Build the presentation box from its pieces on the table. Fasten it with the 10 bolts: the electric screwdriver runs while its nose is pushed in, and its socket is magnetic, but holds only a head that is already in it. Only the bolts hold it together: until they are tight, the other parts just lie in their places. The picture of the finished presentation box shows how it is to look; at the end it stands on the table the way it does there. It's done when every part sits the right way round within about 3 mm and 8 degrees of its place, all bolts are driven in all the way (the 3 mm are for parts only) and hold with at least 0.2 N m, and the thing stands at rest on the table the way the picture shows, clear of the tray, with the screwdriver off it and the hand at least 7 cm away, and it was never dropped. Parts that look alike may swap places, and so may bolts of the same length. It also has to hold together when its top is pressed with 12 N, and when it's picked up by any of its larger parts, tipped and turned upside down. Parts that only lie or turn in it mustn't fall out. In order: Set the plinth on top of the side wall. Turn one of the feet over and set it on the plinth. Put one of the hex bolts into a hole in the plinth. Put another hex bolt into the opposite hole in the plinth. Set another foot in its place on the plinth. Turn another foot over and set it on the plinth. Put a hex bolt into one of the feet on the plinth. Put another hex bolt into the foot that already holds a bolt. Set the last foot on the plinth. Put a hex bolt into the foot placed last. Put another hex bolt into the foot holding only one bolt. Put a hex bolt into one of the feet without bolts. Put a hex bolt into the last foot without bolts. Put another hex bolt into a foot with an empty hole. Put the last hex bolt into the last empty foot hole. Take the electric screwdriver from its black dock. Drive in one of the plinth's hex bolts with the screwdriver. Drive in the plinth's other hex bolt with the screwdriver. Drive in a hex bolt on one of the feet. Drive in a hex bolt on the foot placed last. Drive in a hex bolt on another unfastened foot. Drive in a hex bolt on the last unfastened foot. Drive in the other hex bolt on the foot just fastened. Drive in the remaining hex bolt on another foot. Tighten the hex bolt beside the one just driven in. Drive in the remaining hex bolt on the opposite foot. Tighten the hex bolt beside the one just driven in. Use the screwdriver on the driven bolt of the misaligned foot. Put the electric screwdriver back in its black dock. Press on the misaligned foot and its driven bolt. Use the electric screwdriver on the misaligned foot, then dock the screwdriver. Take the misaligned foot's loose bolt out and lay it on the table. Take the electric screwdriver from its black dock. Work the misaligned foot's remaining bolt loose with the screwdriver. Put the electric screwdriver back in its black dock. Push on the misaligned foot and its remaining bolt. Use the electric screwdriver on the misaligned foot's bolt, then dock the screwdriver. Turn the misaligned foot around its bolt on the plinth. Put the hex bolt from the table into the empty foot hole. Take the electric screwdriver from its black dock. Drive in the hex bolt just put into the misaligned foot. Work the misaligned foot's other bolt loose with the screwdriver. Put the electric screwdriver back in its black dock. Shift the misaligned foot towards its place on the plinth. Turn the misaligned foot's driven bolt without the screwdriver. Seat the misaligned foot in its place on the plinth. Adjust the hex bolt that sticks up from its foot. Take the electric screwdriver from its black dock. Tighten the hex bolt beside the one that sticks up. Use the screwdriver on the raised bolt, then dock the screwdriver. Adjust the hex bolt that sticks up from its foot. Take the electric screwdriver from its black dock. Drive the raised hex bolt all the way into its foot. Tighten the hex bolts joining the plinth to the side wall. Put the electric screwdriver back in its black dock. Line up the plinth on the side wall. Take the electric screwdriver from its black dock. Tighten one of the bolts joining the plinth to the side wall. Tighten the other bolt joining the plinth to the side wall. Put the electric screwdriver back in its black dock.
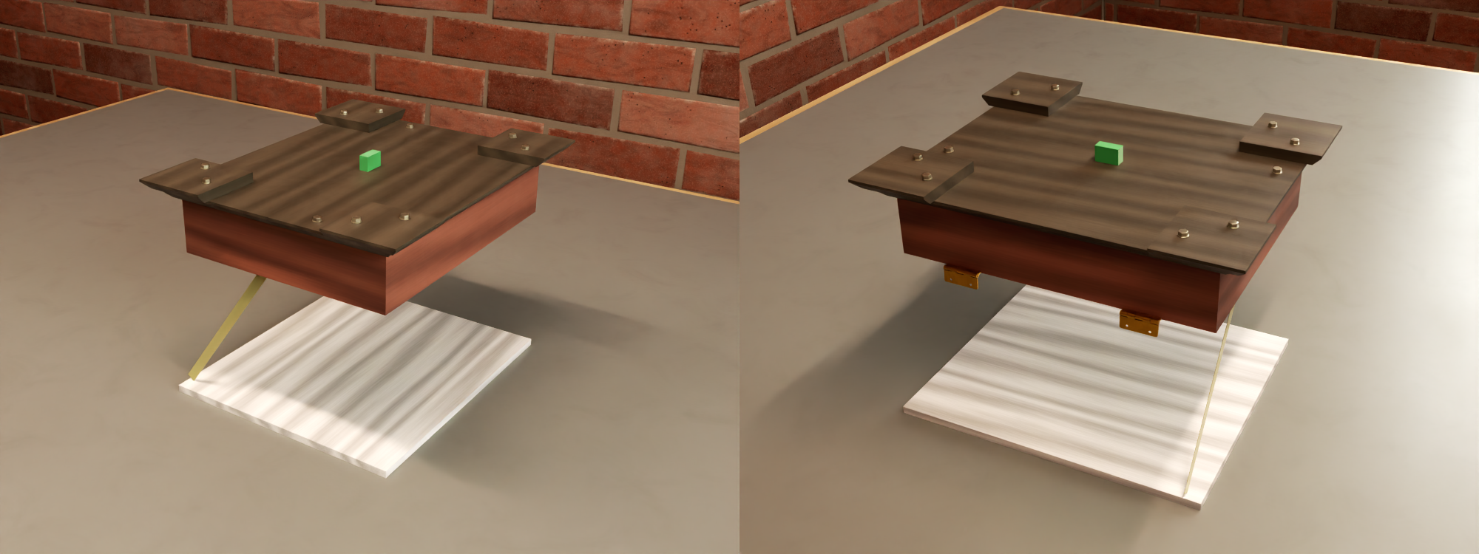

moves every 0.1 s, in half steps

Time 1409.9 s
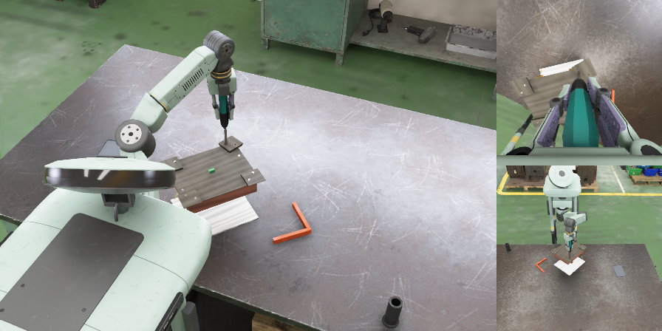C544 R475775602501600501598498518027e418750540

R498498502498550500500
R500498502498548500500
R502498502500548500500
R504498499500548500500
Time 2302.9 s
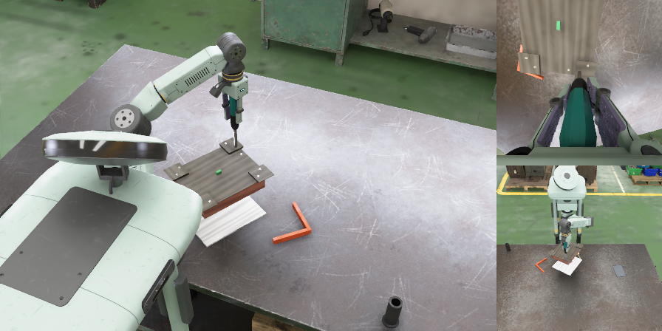C544 R484776600501600500432501573027e412753560

R500518500
R500502500
R500490500
R498494500
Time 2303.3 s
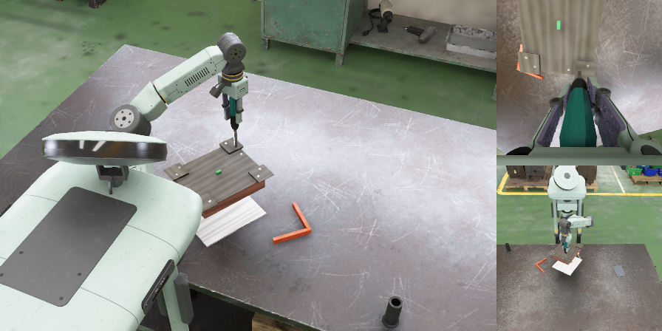C544 R484776600501600500432501573027e412753560

R498500500
hold
R500504500
R500516500
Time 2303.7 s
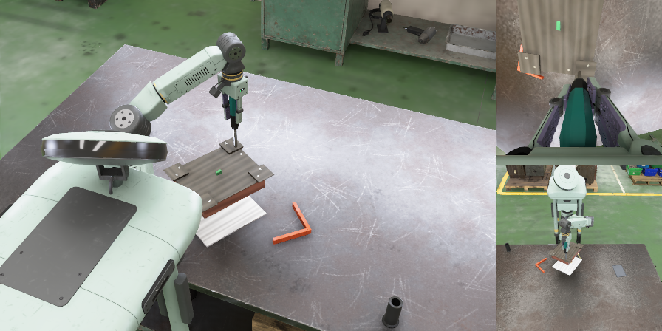C544 R484776600501600500432501573027e412753560

R500520500
R498502500
R500490502
hold
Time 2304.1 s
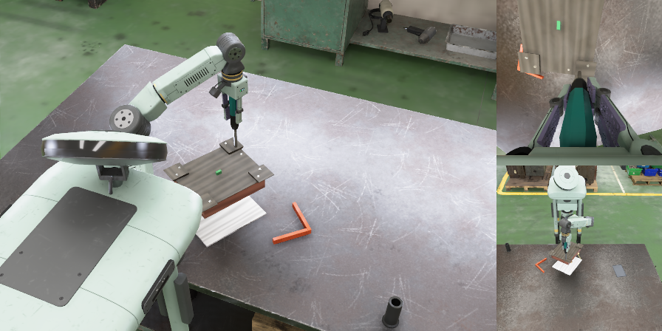C544 R484776600501600500432501573027e412753560

R500498500
hold
R498504500
R498516500
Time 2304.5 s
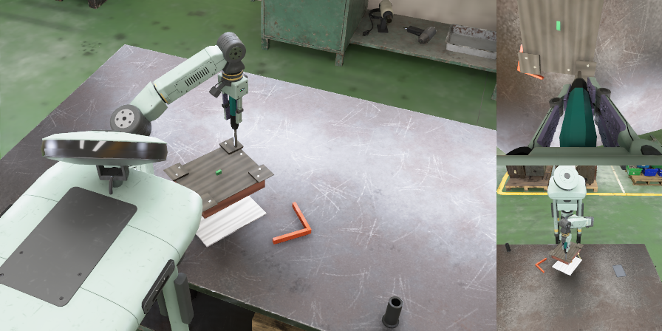C544 R484776600501600500432501573027e412753560

R500518500
R500500500
R500488500
R500492500
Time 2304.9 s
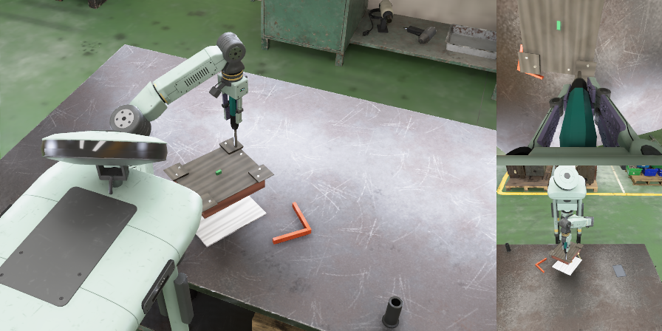C544 R484776600501600500432501573027e412753560

R500498500
hold
hold
hold
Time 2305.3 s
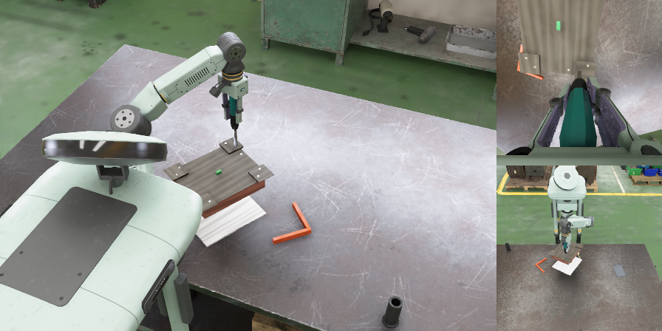C544 R484776600501600500432501573027e412753560

hold
hold
hold
hold
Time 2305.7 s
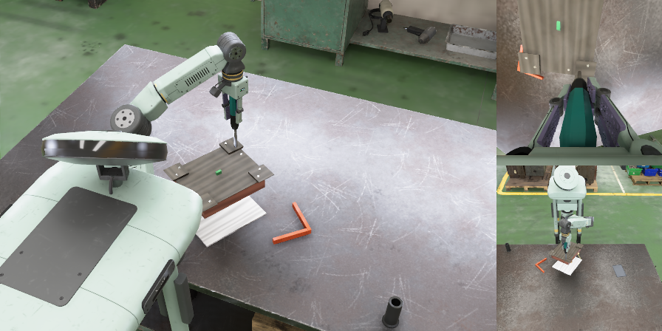C544 R484776600501600500432501573027e412753560

hold
hold
hold
hold
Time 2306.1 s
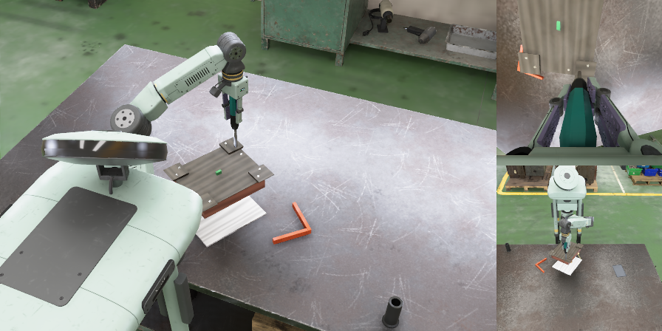C544 R484776600501600500432501573027e412753560

hold
hold
hold
hold
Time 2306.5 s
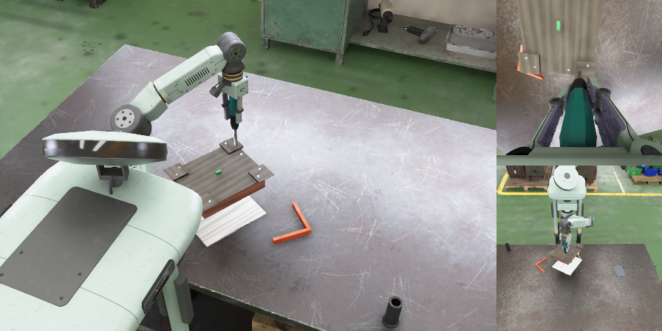C544 R484776600501600500432501573027e412753560

hold
hold
hold
hold
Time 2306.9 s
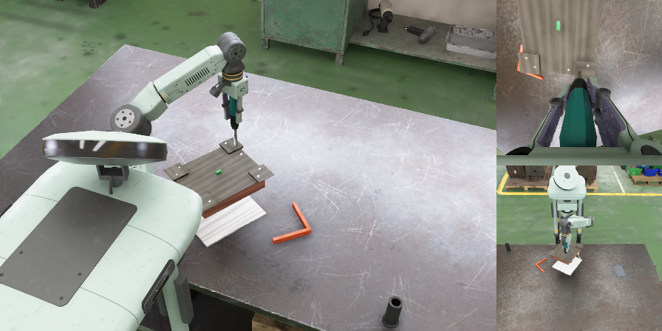C544 R484776600501600500432501573027e412753560

hold
hold
hold
hold
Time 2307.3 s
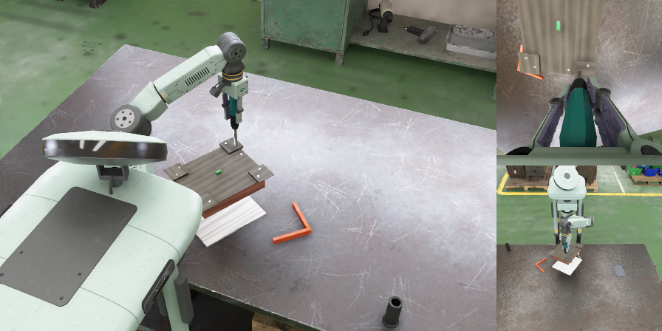C544 R484776600501600500432501573027e412753560

hold
hold
hold
hold
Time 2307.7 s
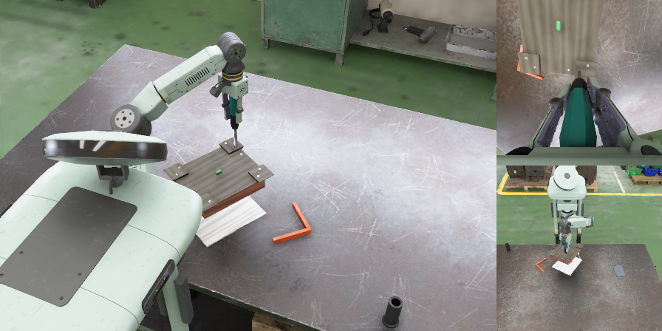C544 R484776600501600500432501573027e412753560

hold
hold
hold
hold
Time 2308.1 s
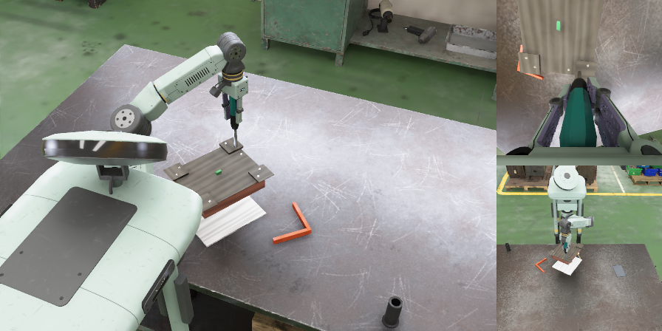C544 R484776600501600500432501573027e412753560

hold
hold
hold
hold
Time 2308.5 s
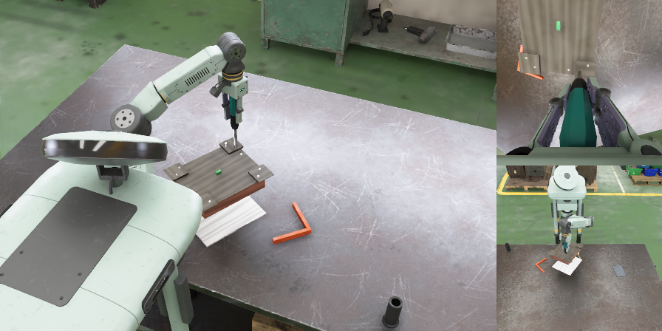C544 R484776600501600500432501573027e412753560

hold
hold
hold
hold
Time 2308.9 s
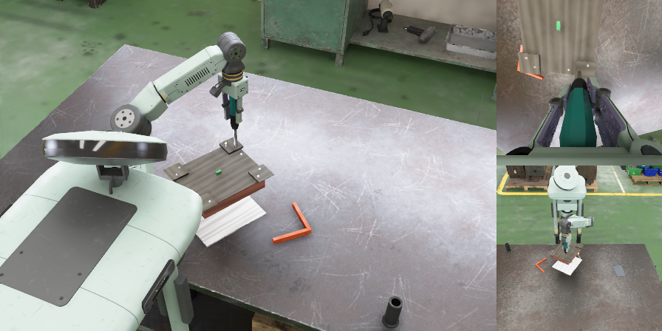C544 R484776600501600500432501573027e412753560

hold
hold
hold
hold
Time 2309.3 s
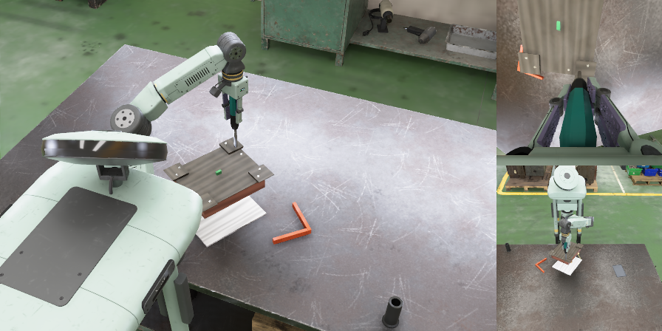C544 R484776600501600500432501573027e412753560

R500494500
R500490500
R500488500
R500490498
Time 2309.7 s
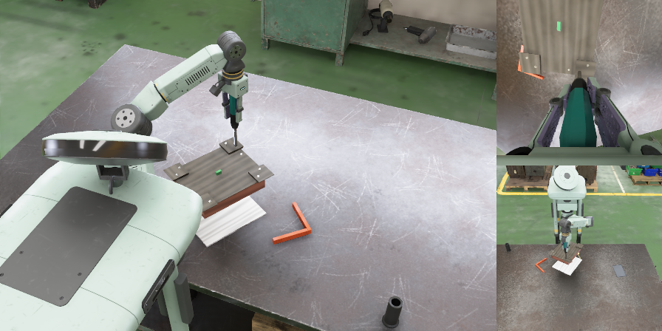C544 R484775600501600499432501573027e412752560

hold
hold
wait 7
R500494500
R500490500
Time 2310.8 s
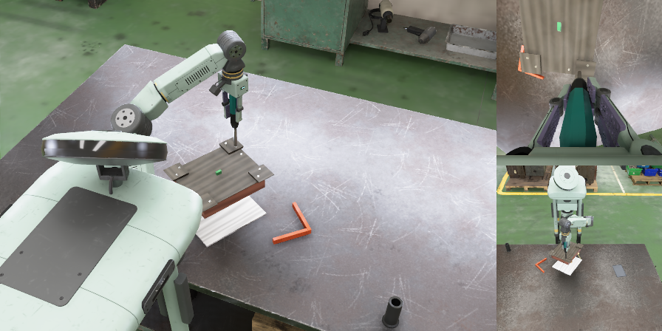C544 R484775600501600500432501573027e413752560

R502482498
R505474493500498500500
R515474481500494500500
R530484464500488500500
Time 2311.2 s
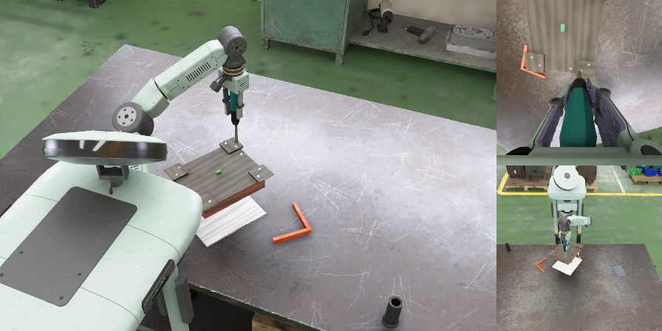C544 R484771599501600499431501573027e414750559

R547496445500484500500
R561504429500482500500e519484495
R568506421500484500500
R567508419500486500500
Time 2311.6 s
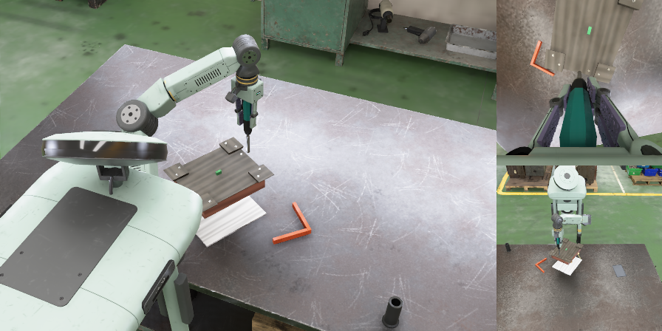C544 R496771585500600500423500563027e418747558

R569508419500488498500
R569508419498490498500
R570508421498492500500
R569510419500492500500
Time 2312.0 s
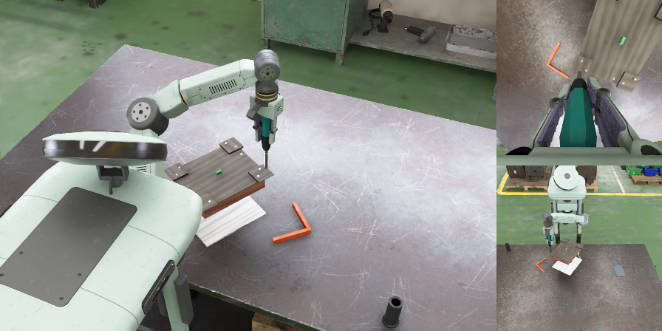C544 R508773571501600500419501558027e427744558

R569512419500492500500e551484491
R569514419500492498500e558496496
R568516423500492498500e563514503
R568518421500492498500
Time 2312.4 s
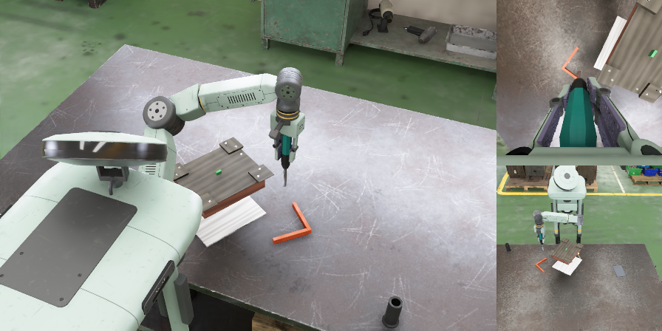C544 R523776554500600500415500553027e439744557

R566520422500492500500
R569522417500492500500e576508491
R571522419500492500500e582524494
R568522423498492498500
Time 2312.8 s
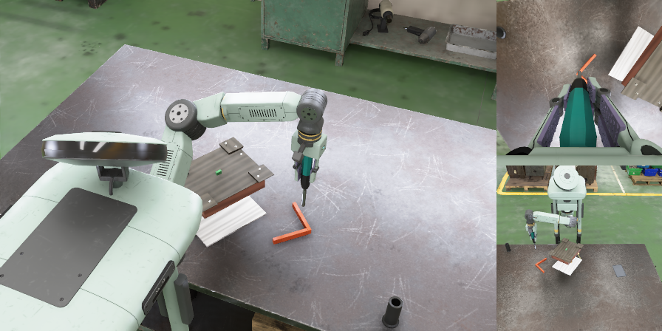C544 R538781535500600500412499547027e454746555

R568520421500492498500
R567518419500492498500
R567516419500492498500
R568514421500492498500
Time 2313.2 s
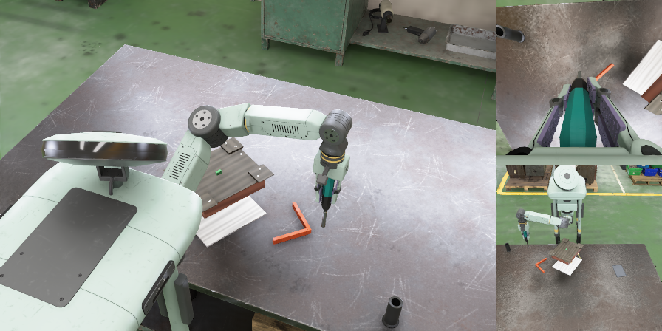C544 R552785518500600500409500542027e470747549

R566512424500492500500
R566510424500492500500
R568512423500492498500
R568514423500492498500
